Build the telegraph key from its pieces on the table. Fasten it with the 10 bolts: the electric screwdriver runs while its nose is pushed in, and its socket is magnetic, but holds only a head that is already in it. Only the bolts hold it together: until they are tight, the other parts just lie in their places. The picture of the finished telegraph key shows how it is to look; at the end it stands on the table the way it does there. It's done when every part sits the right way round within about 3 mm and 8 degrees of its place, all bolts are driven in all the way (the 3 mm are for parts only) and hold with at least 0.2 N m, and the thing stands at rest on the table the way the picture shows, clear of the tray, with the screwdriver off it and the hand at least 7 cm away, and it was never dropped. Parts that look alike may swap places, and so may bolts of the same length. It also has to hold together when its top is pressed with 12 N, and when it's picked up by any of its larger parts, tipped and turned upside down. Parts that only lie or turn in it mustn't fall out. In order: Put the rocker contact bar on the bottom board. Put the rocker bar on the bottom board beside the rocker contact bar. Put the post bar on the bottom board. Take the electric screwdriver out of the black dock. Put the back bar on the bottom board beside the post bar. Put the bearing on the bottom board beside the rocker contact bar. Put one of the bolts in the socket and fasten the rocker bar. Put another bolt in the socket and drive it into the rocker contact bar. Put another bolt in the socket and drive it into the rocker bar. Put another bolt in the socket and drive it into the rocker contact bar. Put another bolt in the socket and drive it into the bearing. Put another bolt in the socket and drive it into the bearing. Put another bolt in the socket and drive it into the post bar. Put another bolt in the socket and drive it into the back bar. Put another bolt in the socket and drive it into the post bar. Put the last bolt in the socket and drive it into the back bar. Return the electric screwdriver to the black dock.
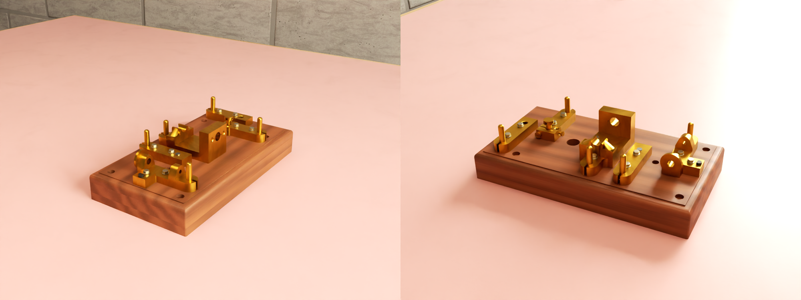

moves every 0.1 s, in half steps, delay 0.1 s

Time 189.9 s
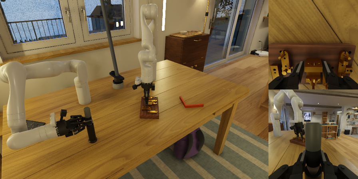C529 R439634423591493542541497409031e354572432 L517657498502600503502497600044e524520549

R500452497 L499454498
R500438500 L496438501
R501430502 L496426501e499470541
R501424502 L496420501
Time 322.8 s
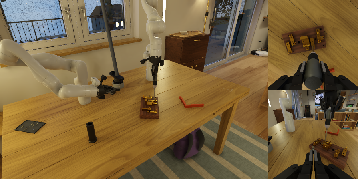C529 R471627490580520556557497418002e351552443 L532617505503600502522497597031e526504575

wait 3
L500504500
L500506500
L500508497
L500508497
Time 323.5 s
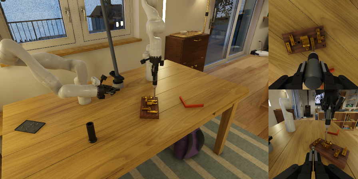C529 R470627490580520556557497418002e351552443 L532617505503600502522497597031e526504575

L502510499
hold
L501508502
hold
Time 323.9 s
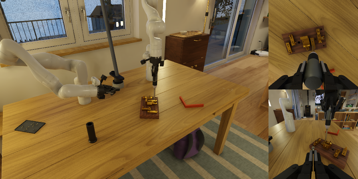C529 R470627490580520556557497418002e351552443 L532617505503600502522497597031e527504575

L501508502
hold
hold
hold
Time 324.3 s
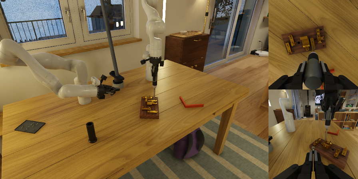C529 R470627490580520556557497418002e351552443 L532618505503600503522497597031e527504575

L500508500
hold
L502508499
L502508499
